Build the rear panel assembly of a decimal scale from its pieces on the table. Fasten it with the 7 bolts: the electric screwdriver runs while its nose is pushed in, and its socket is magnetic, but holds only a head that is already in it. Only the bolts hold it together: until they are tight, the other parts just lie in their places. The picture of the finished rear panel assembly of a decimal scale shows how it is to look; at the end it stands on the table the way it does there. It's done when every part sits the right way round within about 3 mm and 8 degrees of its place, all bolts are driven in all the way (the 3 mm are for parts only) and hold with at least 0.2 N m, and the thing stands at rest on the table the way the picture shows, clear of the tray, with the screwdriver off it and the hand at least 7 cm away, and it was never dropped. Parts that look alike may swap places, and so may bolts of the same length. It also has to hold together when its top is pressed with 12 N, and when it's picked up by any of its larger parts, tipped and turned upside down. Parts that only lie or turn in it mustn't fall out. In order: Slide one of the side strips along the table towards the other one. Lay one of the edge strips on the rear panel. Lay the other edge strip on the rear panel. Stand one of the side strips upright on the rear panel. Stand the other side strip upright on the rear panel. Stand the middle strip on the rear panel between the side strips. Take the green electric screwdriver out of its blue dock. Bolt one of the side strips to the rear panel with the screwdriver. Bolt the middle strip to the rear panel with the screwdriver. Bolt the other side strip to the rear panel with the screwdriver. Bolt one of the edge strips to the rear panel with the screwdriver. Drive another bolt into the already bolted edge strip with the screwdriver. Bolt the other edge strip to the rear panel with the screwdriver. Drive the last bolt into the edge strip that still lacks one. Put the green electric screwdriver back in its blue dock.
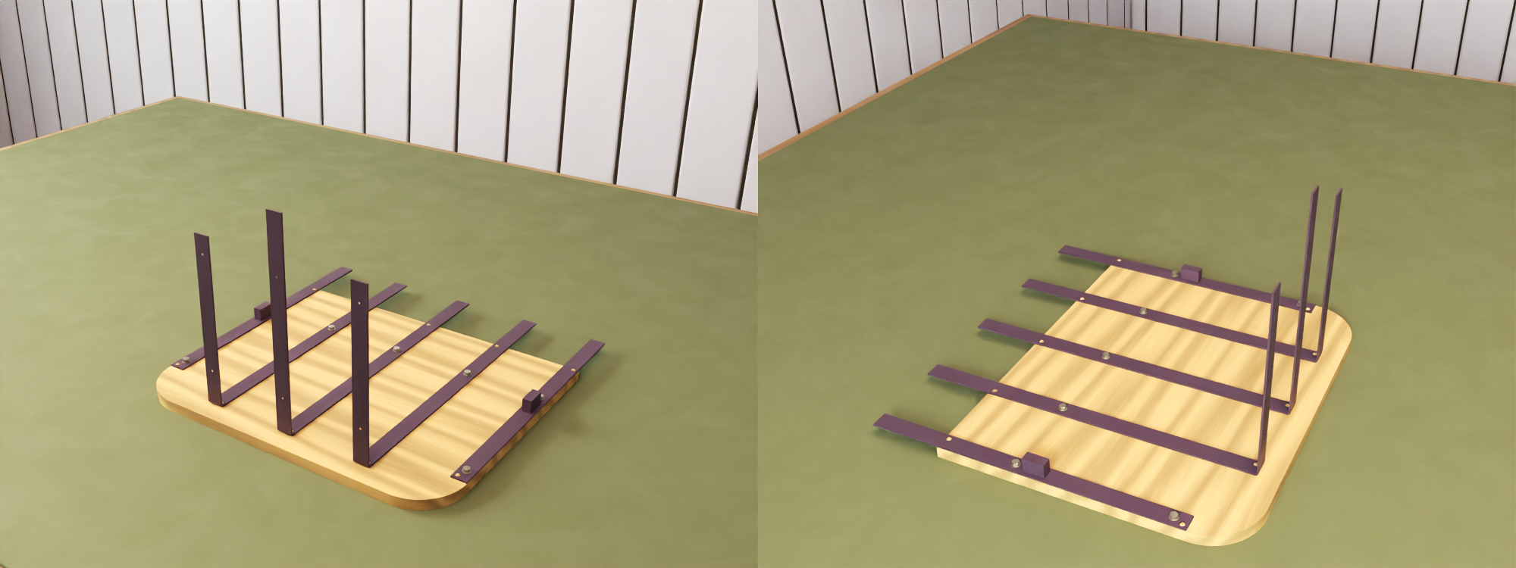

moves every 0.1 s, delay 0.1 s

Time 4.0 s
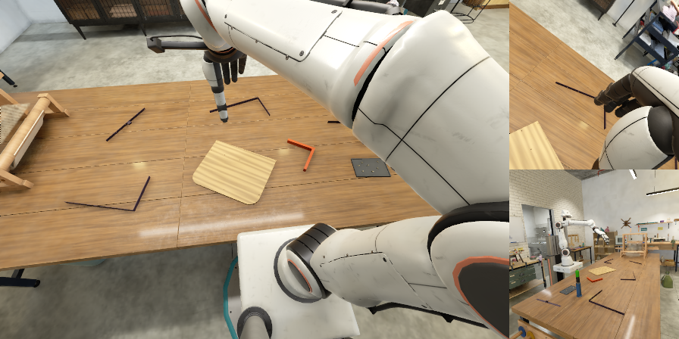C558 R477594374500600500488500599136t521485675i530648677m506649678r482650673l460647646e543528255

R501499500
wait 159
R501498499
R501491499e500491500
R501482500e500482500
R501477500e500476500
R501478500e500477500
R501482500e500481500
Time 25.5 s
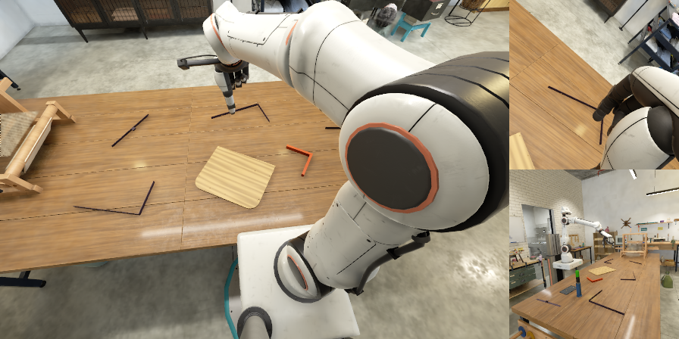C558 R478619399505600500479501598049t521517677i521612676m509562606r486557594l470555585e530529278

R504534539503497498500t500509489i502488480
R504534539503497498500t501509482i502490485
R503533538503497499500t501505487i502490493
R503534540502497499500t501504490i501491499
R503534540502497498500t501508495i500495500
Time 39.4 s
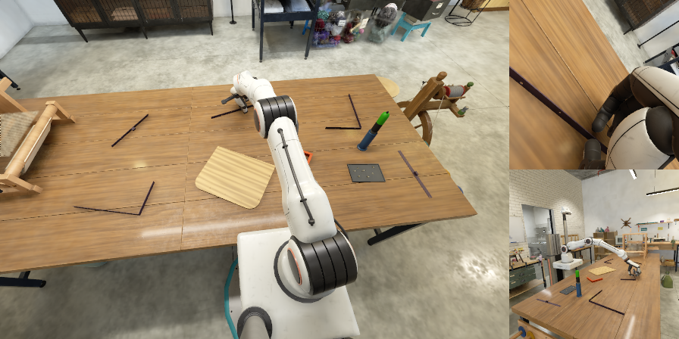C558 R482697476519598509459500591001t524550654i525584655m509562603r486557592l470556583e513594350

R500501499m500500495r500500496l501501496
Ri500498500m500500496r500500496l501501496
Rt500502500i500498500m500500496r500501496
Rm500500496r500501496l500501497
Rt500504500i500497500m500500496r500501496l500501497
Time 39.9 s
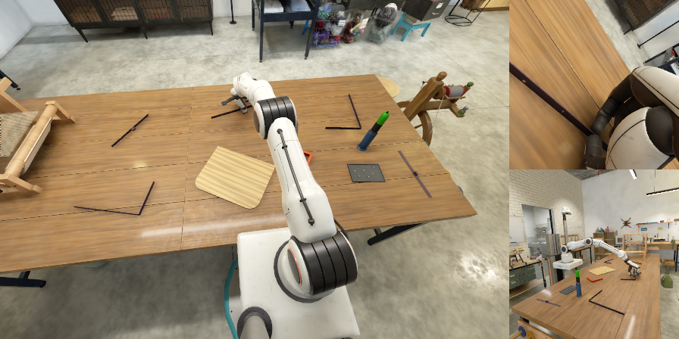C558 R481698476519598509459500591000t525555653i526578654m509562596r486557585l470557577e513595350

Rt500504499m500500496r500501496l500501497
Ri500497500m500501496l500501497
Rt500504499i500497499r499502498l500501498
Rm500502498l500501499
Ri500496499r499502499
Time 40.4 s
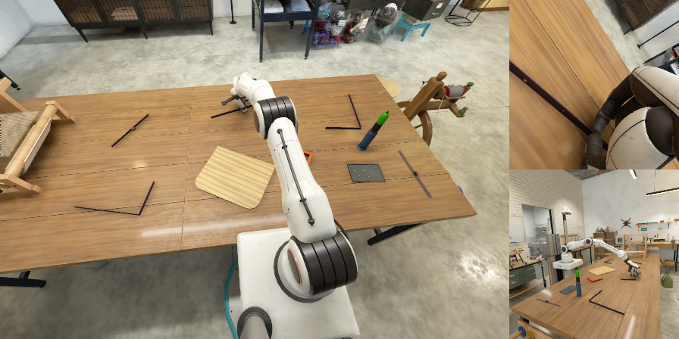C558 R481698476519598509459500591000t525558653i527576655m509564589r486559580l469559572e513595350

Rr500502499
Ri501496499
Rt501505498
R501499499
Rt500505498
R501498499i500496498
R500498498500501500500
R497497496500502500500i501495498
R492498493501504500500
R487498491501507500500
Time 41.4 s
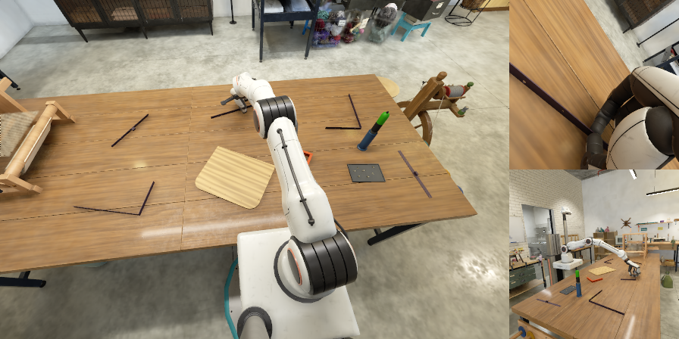C558 R480698475519598509461500592000t525558653i527576655m509564589r486561580l469559572e512593349

R483498487500510500500t501505498
R481499484499511500500
R478499483500512499500
R477499482500513499500
R476499481500514499500
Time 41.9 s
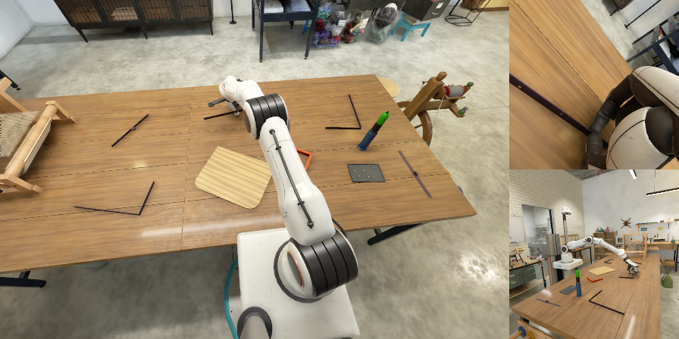C558 R471698468520598505480499598000t525558654i527576656m509564589r486561580l469559572e503590345

R478499483500513499500
R481498485500510499500
R486498488500507499500
R491498492500505499500
R495498495499503500500t501504499i501496498
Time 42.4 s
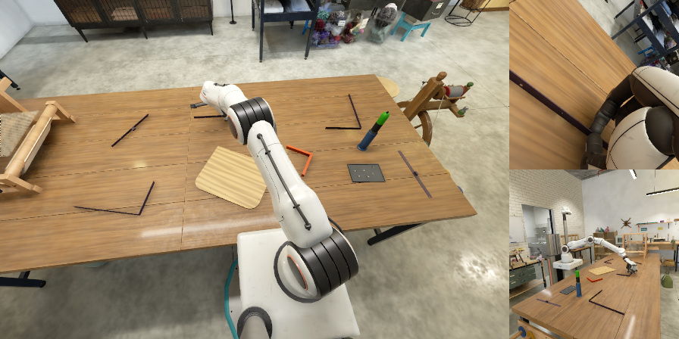C558 R461698460521598502499499600000t525558654i527576656m509564589r486561580l469559572e496591342

Rt500501499i500499499
Rt500499500i500501500
R501499499500500500500t500499500i500501500
Rt500498500i500502500
Rt500497500i500502500
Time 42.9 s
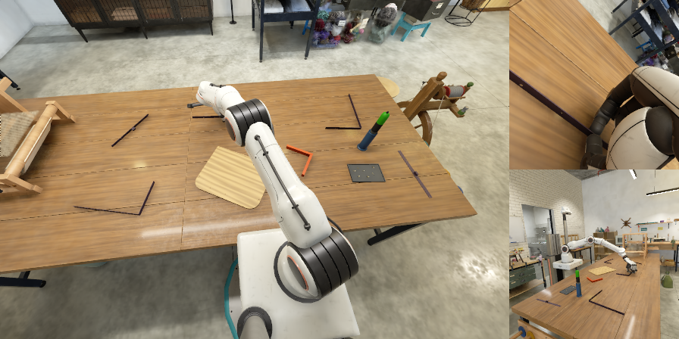C558 R460698459521598500501499600000t525556654i527578656m509564589r486561580l469559572e496592342

Rt500494500i499506500m500499503r500499502l500499502
Rt500492500i499508500m500499508r500500505l500500504
Rt500493500i499507500m500499508r500498505l500498504
Ri499504501m499500509r500495506l501497508
Rm499499508r500497506
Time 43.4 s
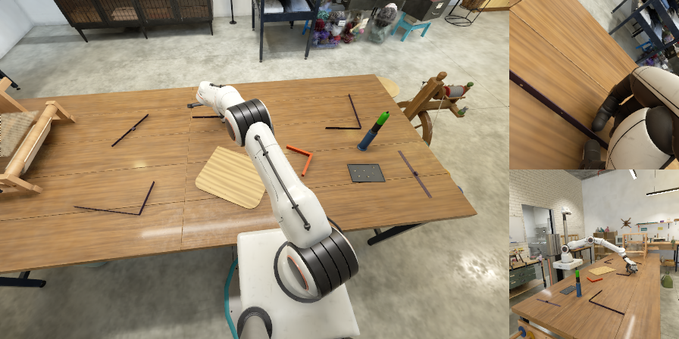C558 R460698459521598500501500600007t525547654i526587656m509563598r486558586l469557578e496592342

Rm500499506r500498505l500501504
Rt500499501m500500503r500500503l501500503
Ri499500500m500500502r500500503
hold
Rr500501502
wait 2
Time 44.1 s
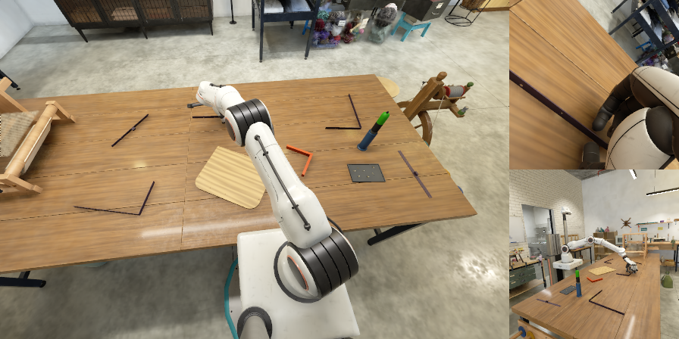C558 R460698459521598500501500600008t524545655i525588656m509562605r486557593l470556584e496592342

hold
Ri500501500
hold
hold
hold
Ri499500500
hold
hold
hold
hold
hold
hold
Ri500499501
hold
hold
hold
hold
hold
Ri500500499
hold
Ri499500499
hold
hold
hold
hold
hold
hold
Ri500500501
hold
hold
hold
hold
hold
hold
Ri500500499
hold
hold
hold
Ri500500501
hold
hold
hold
hold
Ri499500500
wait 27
R501498499
R501496499
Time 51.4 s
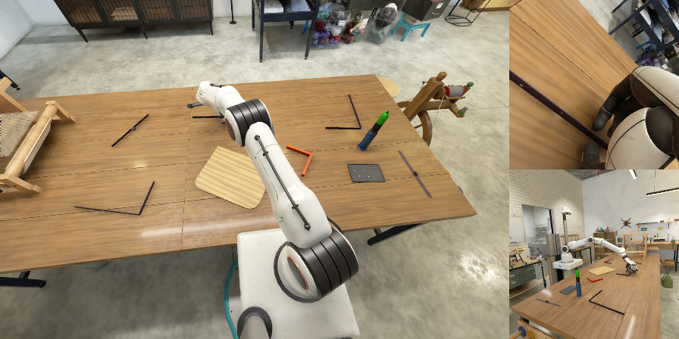C558 R460697459521598500501500600008t524545655i525588657m509562605r486557593l470556584e496592342

R502493500
R502490500
R502486499
R503480498
R508476496500502500500t500499500i500501500
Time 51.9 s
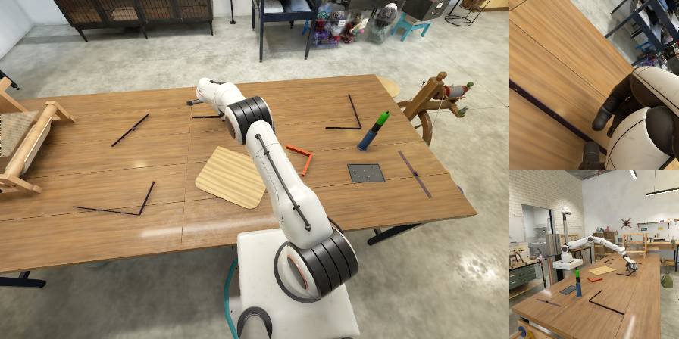C558 R460692459521598501501499600008t524545655i525588657m509562605r486557593l470556584e497588341

R522473491500504500500
R536474485500506501500
R544474481501508501500
R545476480500509501500
R546478480500509500500
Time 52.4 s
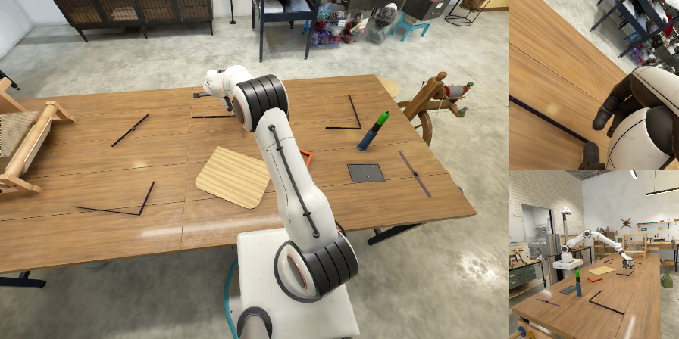C558 R478678452519598500512497599009t524544655i525589657m509562605r486557593l470556584e505568334

R548478481500509500500
R547479481500509500500
R547479482500509500500
R547480481499509500500
R548480480499509501500
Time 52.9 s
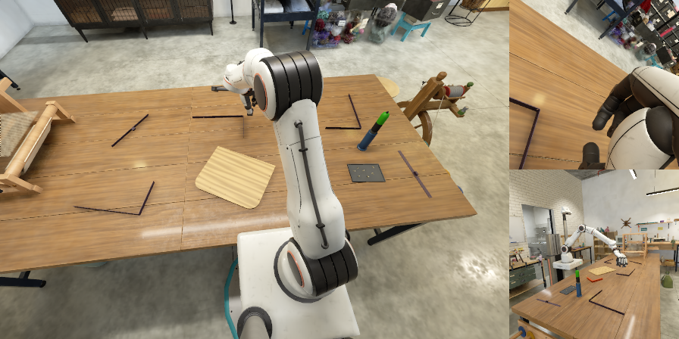C558 R503667442517599499528496596009t524544655i525589657m509562605r486557593l470556584e516552325

R549481479500509501500
R550482479500509500500
R548483479500509500500
R547482479500509500500
R547483480500509500500
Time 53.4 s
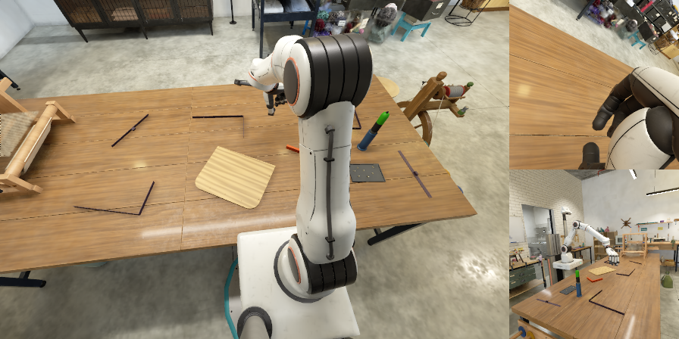C558 R529658431514599498544496590009t524544655i525589657m509562605r486557593l470556584e526542313

R547483480500509500500
R547484481500509500500
R548484481500510500500
R547484480500509500500
R547484480500509500500
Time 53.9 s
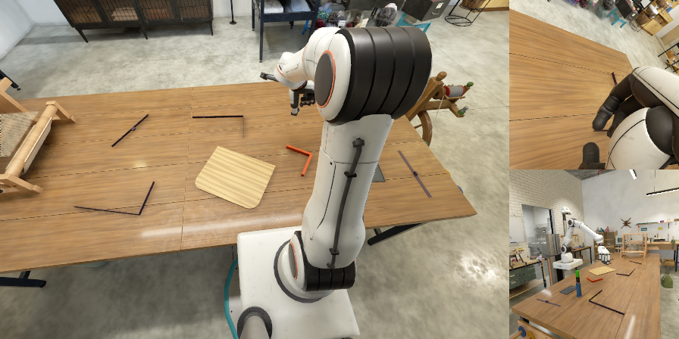C558 R554649421512599497558495581009t524544655i525589657m509562605r486557593l470556584e534536303

R549485479500510501500
R549488480500510501500
R549488480501509500500
R549487480501509500500
R548487480500509500500
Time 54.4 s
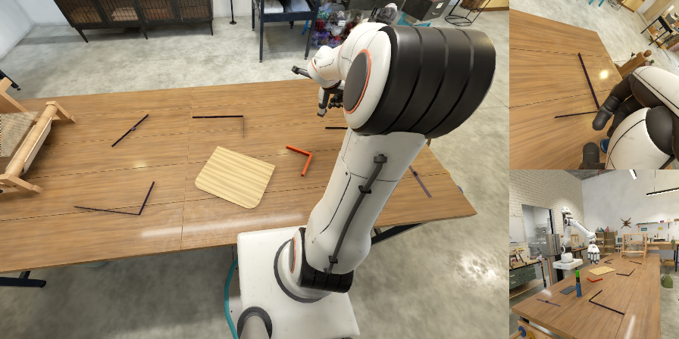C558 R580642411509600497572496570009t524544655i525589657m509562605r486557593l470556584e540532295

R548488481500509500500
R547489481501509500500
R549489480501510500500
R548490480500509500500
R550491479500509500500
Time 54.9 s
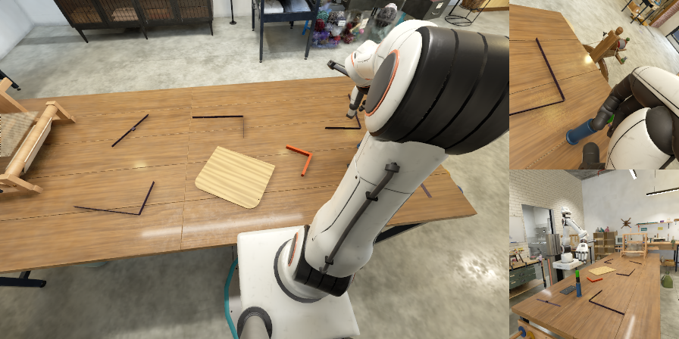C558 R606637400506600497582497557009t524544655i525589657m509562605r486557593l470556584e544532291

R550491478501510500500
R549490477501510500500
R549490479501509499500
R549492480501509499500
R548494479500509500500
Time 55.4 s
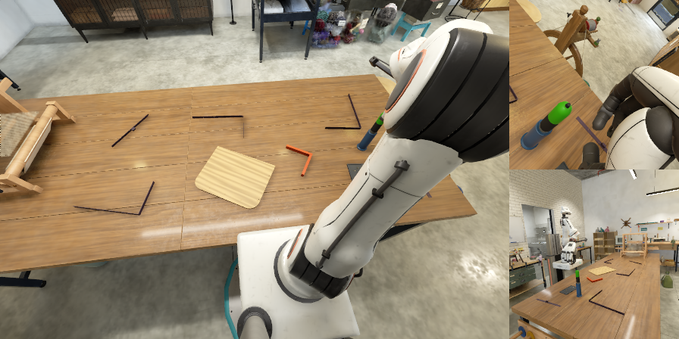C558 R633632389504600498591497541009t524544655i525589657m509562605r486557593l470556584e550533291

R548495477500510500500
R548494478501510500500
R548495478501509500500
R548497479501509500500
R547501481501509499500
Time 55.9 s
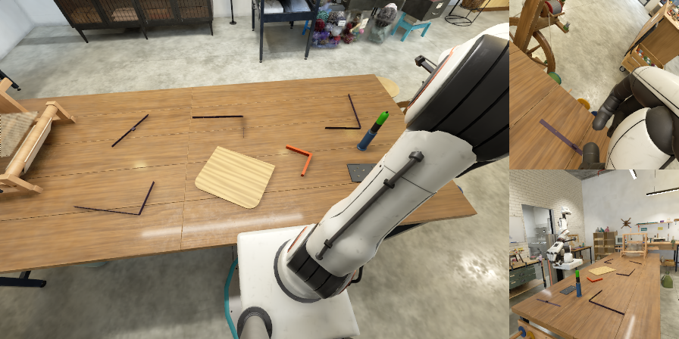C558 R660630378501600499597499525009t524544655i525589657m509562605r486557593l470556584e560536294

R543506483500508499500
R537511485500507499500
R531518487501506499500
R525525489501505499500
R518532491500504499500
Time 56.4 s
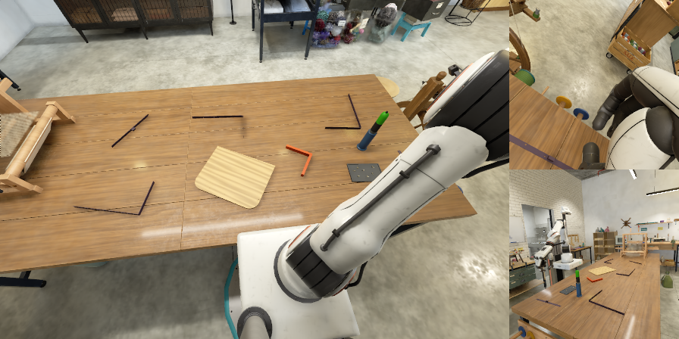C558 R679639370500600500599500512009t524544655i525589657m509562605r486557593l470556584e572542298

R513537494500503499500
R508542497
R504546499500501499500
R500547500
R498551500
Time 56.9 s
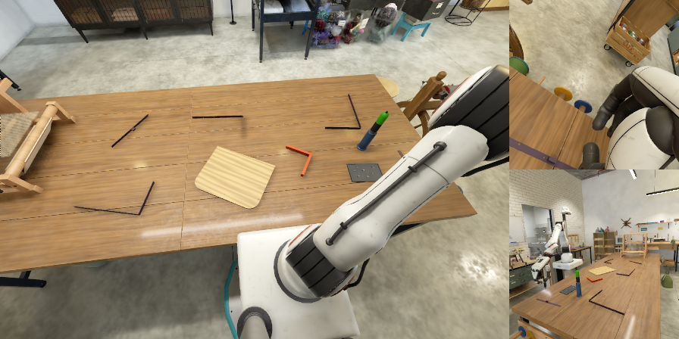C558 R684662368500600499600500509009t524544655i525589657m509562605r486557593l470556584e580549303

R497551500
R497550500501500499500
R497545501
R497541501
R498529501
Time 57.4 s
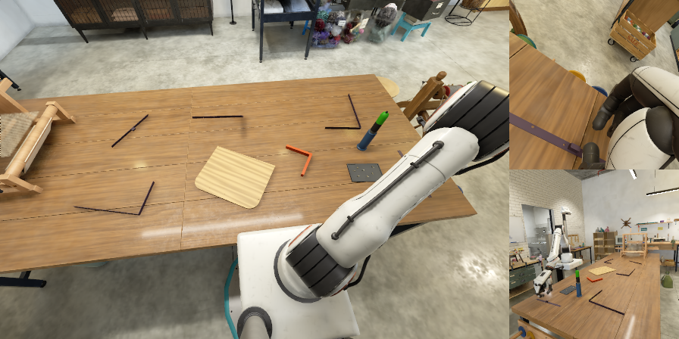C558 R684687368500600500600500509009t524544655i525589657m509562605r486557593l470556584e587559309

R498518500
R499509500
hold
hold
hold
hold
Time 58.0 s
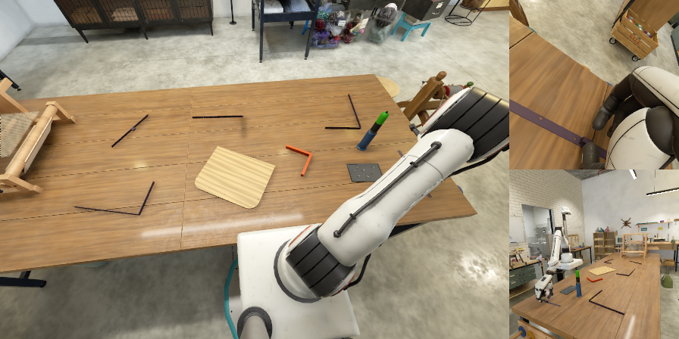C558 R684693369501600500600499509009t524544655i525589657m509562605r486557593l470556584e589562311

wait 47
R499501499
R499504499
R499508499
R499508500
R499507500
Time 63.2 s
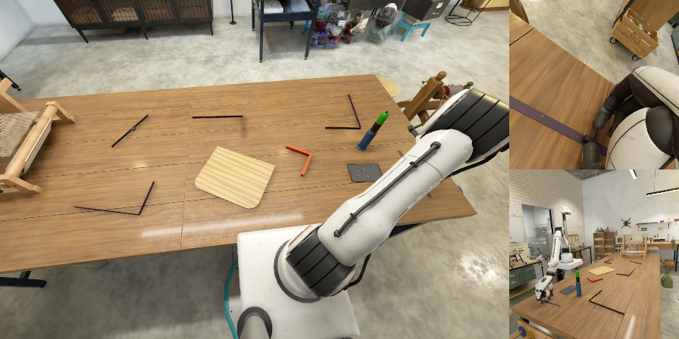C558 R684696368500600500600500509009t524544655i525589657m509562605r486557593l470556584e590563312

R499504500
hold
hold
hold
Rt500505500i500495500
Rt500506500
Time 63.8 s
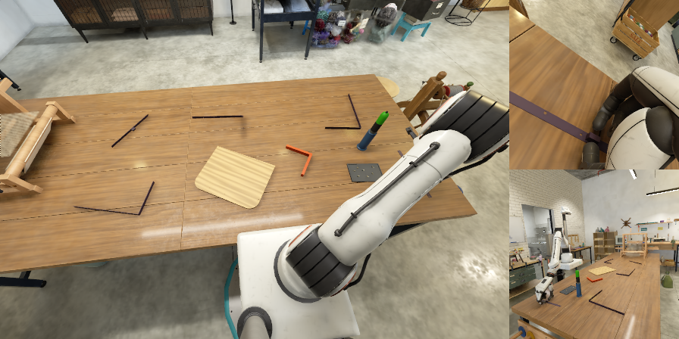C558 R684697369501600500600499509008t524545655i525588657m509562605r486557593l470556584e590564312

Ri501495500
Rt500503500i501494500
Rt500502500i501494500
Rt500503500i500494500
Rt500504499i500494499
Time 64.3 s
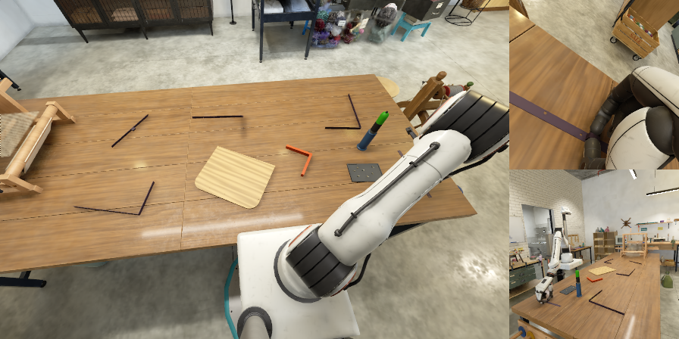C558 R684697369501600500600499509000t524552655i526579657m509561605r486557593l470556584e590564312

Rt500504499i500499499
Rt500502498i501497498
Rt501505497i502494496m500500496r500501496l500500497
Rt501507496i502490495r500500496l501500496
Rm500500495r500500496l501501496
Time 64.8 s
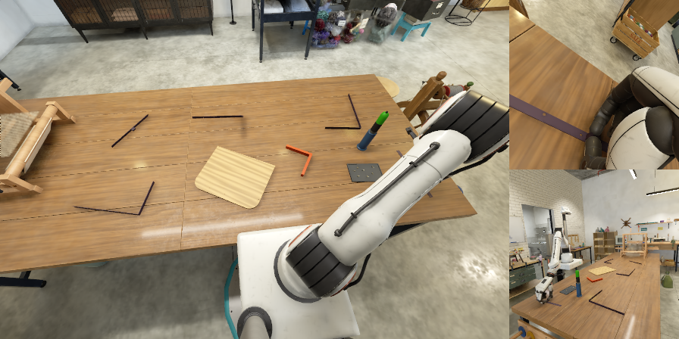C558 R683697369501600500600499509000t525553654i527577656m509562602r486557590l470556582e590564312

Rt501508497m500500495r500500496l501501496
Rr500500496
Rm500500496r500501496l500501497
Rm500500496r500501496l500501497
Rm500500496r499501496l500501497
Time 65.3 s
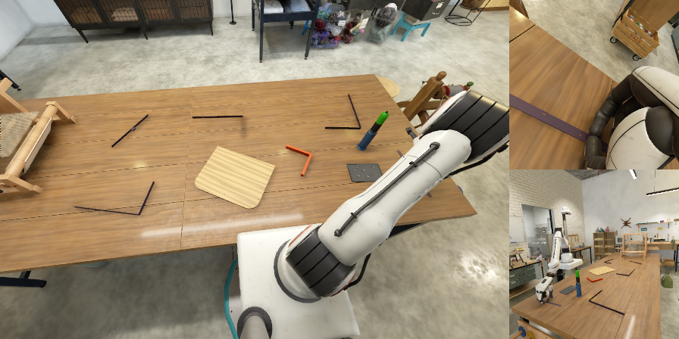C558 R684697369501600500600499509000t525554654i527577657m509562595r486558584l470558576e590564312

Rm500500496r499501496l500501497
Rm500501496l500501497
Rr500502498l500501498
Rm500502498
Rr500502499
hold
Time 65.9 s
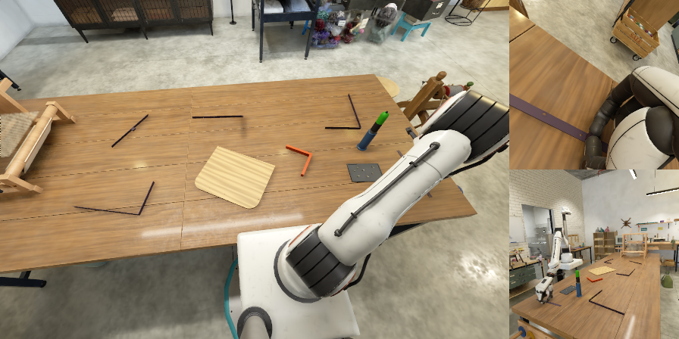C558 R684697369501600500600499509000t525554654i527577657m509564589r486561580l469559572e590564312

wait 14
R499495500
R499490500
R497480499
R493470498501501500500
R486462498502503500500
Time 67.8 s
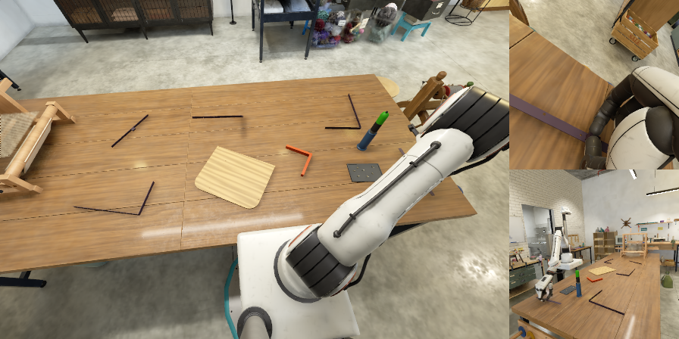C558 R682690368501600501600499509000t525554654i527577657m509564589r486561580l469559572e587559310

R477458498502505500500
R470459497503506501500
R464461497504507502500
R460464497504508502500t502508496
R456466497504508502500
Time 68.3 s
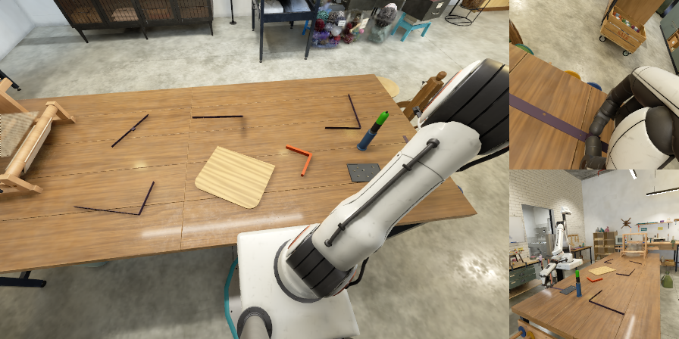C558 R666668368501600508600499496000t525554654i527577657m509564589r486561580l469559572e571543301

R455470496504507502500
R454472495504507503500
R453474495504508503500
R453477496504508503500
R452480497504507504500
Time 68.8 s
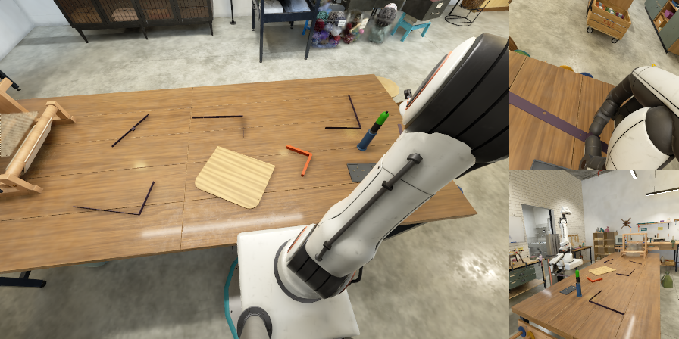C558 R642653366502599517598502482000t525554654i527577657m509564589r486561580l469559572e553533289

R450481496504507504500
R448483496505506504500
R449487497504505504500
R448489497504505505500
R447490496504505505500
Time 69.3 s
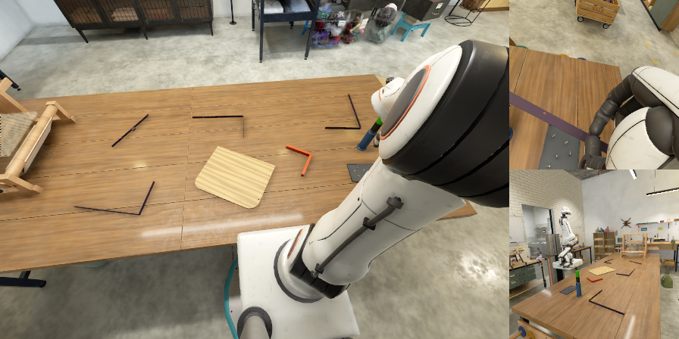C558 R614645365500597526595508471000t525554654i527577657m509564589r486561580l469559572e539528275

R448494495503505505500
R447498496502504505500
R448503497501503506500
R448505497501502506500
R449508497500502506500
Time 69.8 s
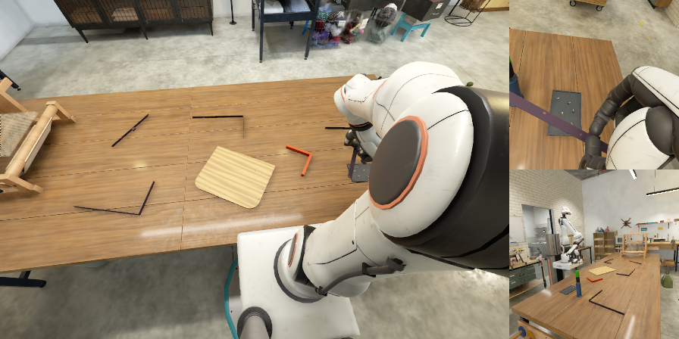C558 R586644363496595531592515464000t525554654i527577657m509564589r486561580l469559572e534528264

R448510499499501506500
R449512501497501505500t501507497
R448516500496501505500
R449519500495500504500
R451520499493500503500
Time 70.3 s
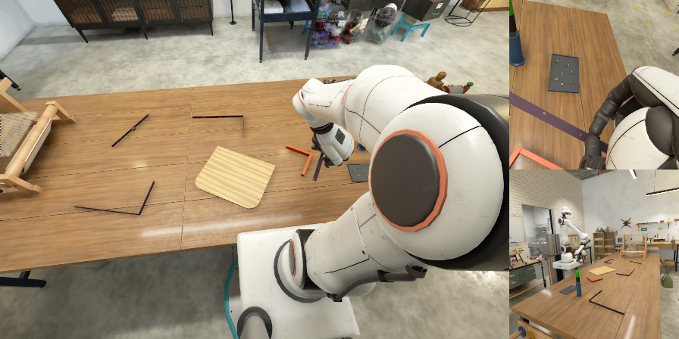C558 R559651362492596526590518460000t525554654i527577657m509564589r486561580l469559572e535528268

R451523499492500502500
R452525500492500501500
R455527500492500500500
R457528499492500499500i501491495
R457532499491500498500
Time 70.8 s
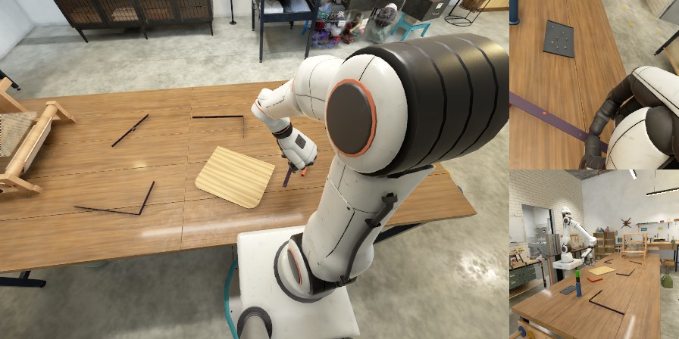C558 R533665361495599512590510457000t525554654i527577657m509564589r486561580l469559572e528531289

R459534499492500497500
R464536499493501496500
R469538498494501496500
R478536499495500498500
R488531499497500500500
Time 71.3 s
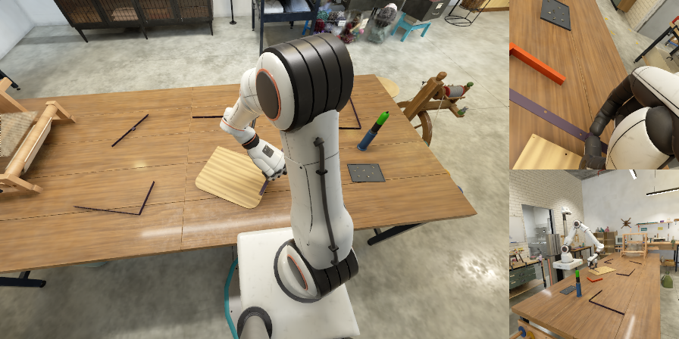C558 R516684359504600499589496455000t525553654i526577657m509564589r486561580l469559572e512543311

R495523499
R499515499500500501500
R501508500
R501503500
hold
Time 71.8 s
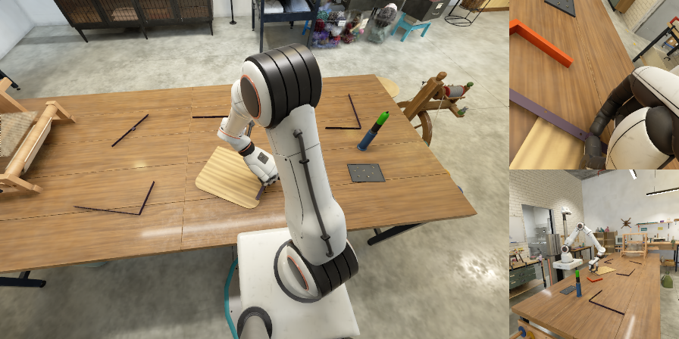C558 R515692359504600498589495455000t525553654i526577657m509564589r486561580l469559572e509547316

hold
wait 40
Rt500507497
hold
hold
hold
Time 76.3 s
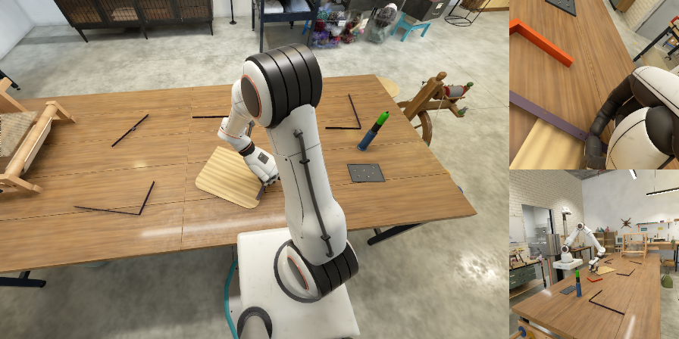C558 R515692359504600498589496455000t525553654i526577657m509564589r486561580l469559572e509547316

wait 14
R502502498502498500500
R502505498503495500500
R501503498
R501500498501499500500
hold
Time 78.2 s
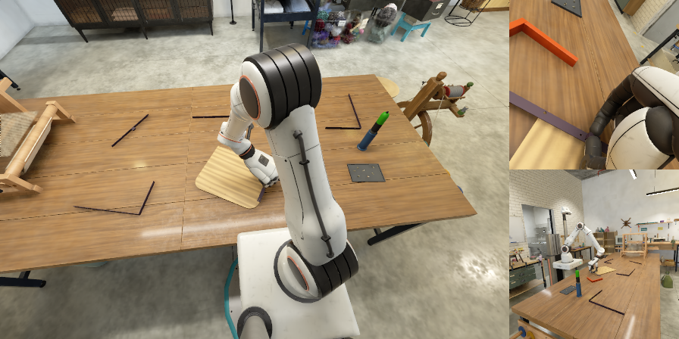C558 R515694359504600501591497459000t525553654i526577657m509564589r486561580l469559572e509547315

hold
hold
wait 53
R500499500500501500500
R500499500499503499500
hold
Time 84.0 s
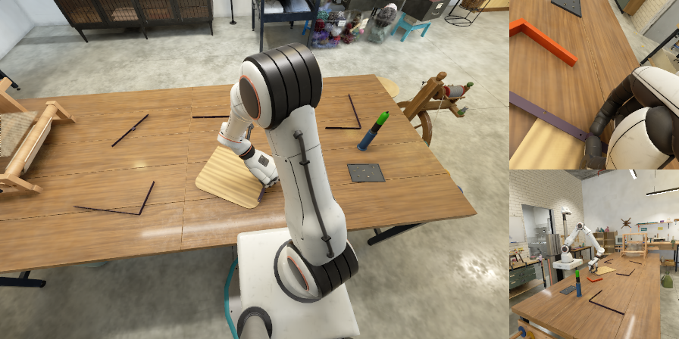C558 R515694359504600501591496458000t525553654i526577657m509564589r486561580l469559572e509547315

R501499500
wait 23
Ri502490494
hold
hold
hold
hold
hold
hold
hold
hold
hold
hold
hold
hold
hold
hold
hold
hold
hold
hold
hold
R501501499
R501502499
R501502499
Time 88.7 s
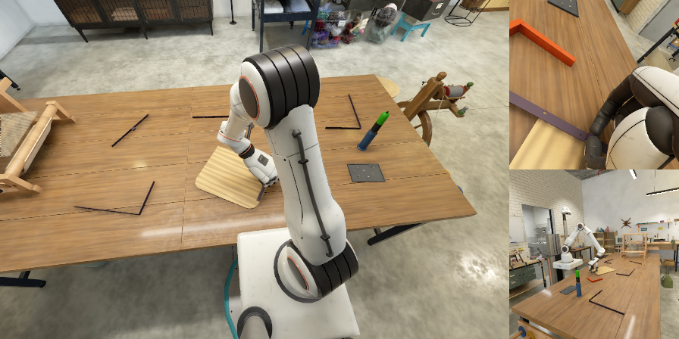C558 R515694359505600500590495457000t525553654i526577657m509564589r486561580l469559572e508548316

R502501499
hold
hold
hold
hold
hold
hold
hold
hold
Ri502491495
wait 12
Rt500505498i501494496
Rt500502499i500498499
Rt500499500i500501500
Rt500499500i500501500
Rt500498500i500502500
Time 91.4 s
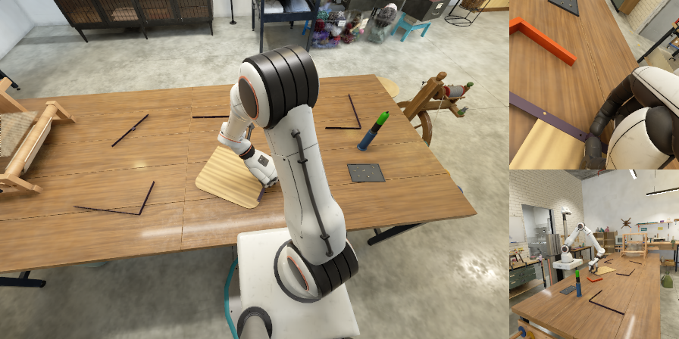C558 R515695359505600500590495457000t524551654i526578657m509564589r486561580l469559572e509548316

Rt500498500i500502500
Rt500493501i499508500m500499503r500499502l500499502
Rt500493500i499508500m500499508r500499505l500498505
Rt500496500m500499508r500498505l501496506
Rt500500499m500500509r500498509l501498507
Rt500502500m500500508
